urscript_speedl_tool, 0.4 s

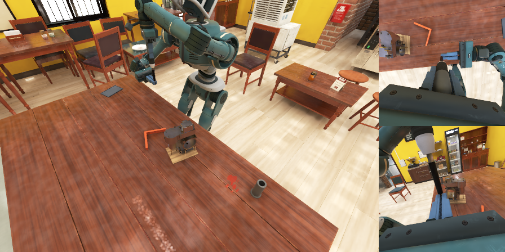R -198 498 871, 66 11 -74, -75 0 -66, 3. L -194 338 865, -2 100 -2, -37 1 93, 30. Base. Camera 766, 0 70 72, 100 -1 0

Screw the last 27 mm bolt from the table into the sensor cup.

speedl(in_tool([0.000, 0.000, 0.000, 0.00, 0.00, 0.00]), a=5) # right
rq_move(236) # right
speedl(in_tool([0.000, 0.000, 0.000, 0.00, 0.00, 0.00]), a=5) # left
rq_move(254) # left
set_base([0.000, 0.000, 0.000])
